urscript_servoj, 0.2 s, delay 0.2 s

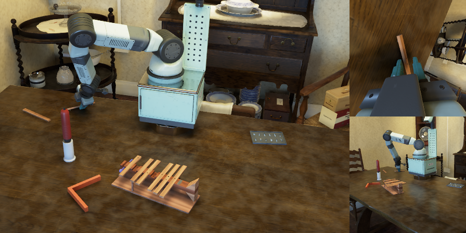R joints 50 67 -28 127 31 -25 -42, -31 -447 26, -46 -44 -77, -56 -53 64, 29. Camera 1684 339 1072, -84 -16 -51, -21 98 4
servoj([0.8740, 1.1768, -0.4909, 2.2237, 0.5332, -0.4359, -0.7373])
rq_move(177)

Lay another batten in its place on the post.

servoj([1.2003, 0.9858, -0.3332, 2.1743, 0.2425, -0.1960, -0.7906])
rq_move(140)
